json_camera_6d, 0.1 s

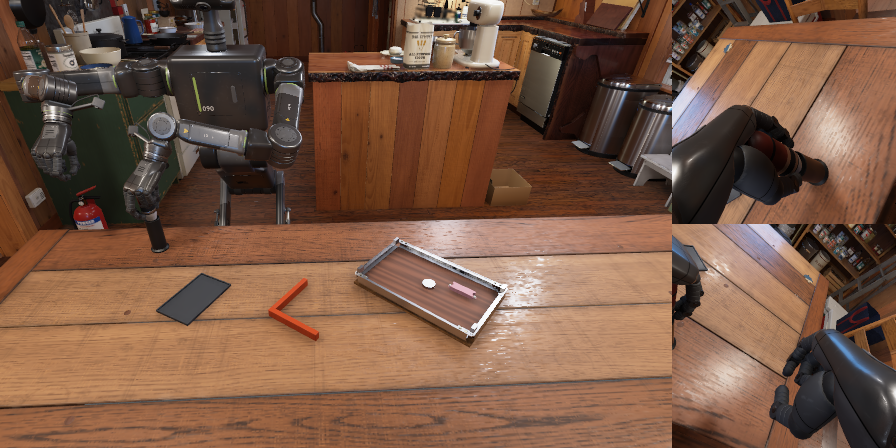R -687 -118 1016, 0 84 54, 5 54 -84, 4, tips 18 33 106, 18 61 107, 7 44 74, -10 40 66, -21 39 60. L -499 -39 1037, -2 79 61, 47 -54 70, 32, tips 16 -23 124, 24 -68 126, 6 -71 125, -10 -43 56, -22 -42 51. Base. Camera 658, 0 -84 -54
{"right": {"position": [-0.687, -0.118, 1.016], "rotation": [0.999, -0.027, 0.039, 0.048, 0.541, -0.840], "gripper": 0.004, "thumb": [0.018, 0.033, 0.106], "index": [0.018, 0.061, 0.107], "middle": [0.007, 0.044, 0.074], "ring": [-0.010, 0.040, 0.066], "little": [-0.021, 0.039, 0.060]}, "left": {"position": [-0.499, -0.039, 1.037], "rotation": [-0.885, -0.298, 0.358, 0.465, -0.537, 0.704], "gripper": 0.032, "thumb": [0.016, -0.023, 0.124], "index": [0.024, -0.068, 0.126], "middle": [0.006, -0.071, 0.125], "ring": [-0.010, -0.043, 0.056], "little": [-0.022, -0.042, 0.051]}, "base": [0.000, 0.000, 0.000]}

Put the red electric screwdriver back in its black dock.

{"right": {"position": [-0.687, -0.118, 1.016], "rotation": [0.999, -0.026, 0.040, 0.048, 0.540, -0.840], "gripper": 0.005, "thumb": [0.018, 0.033, 0.106], "index": [0.018, 0.061, 0.107], "middle": [0.007, 0.044, 0.074], "ring": [-0.010, 0.040, 0.066], "little": [-0.021, 0.039, 0.059]}, "left": {"position": [-0.498, -0.039, 1.037], "rotation": [-0.885, -0.297, 0.359, 0.466, -0.536, 0.704], "gripper": 0.042, "thumb": [0.015, -0.015, 0.123], "index": [0.024, -0.077, 0.125], "middle": [0.006, -0.079, 0.125], "ring": [-0.010, -0.043, 0.059], "little": [-0.022, -0.041, 0.054]}, "base": [0.000, 0.000, 0.000]}
